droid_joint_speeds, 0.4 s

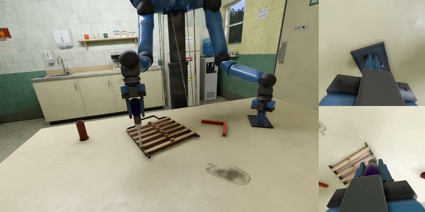R joints 5 29 72 3 -89 -15, 648 -251 178, 19 4 -98, 18 -98 0, 40. L joints 23 13 66 2 -79 -71, 476 374 15, 3 -2 -100, -74 -67 -1, 2. Torso joints 774. Base. Camera 1224 -130 412, -94 -4 -33, -2 100 -8

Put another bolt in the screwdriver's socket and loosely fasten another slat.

[-0.01, 0.01, -0.02, 0.00, 0.01, 0.01, 0.68, 0.00, 0.00, 0.00, 0.00, 0.00, 0.00, 1.00, 0.000, 0.000, 0.000, 0.000]
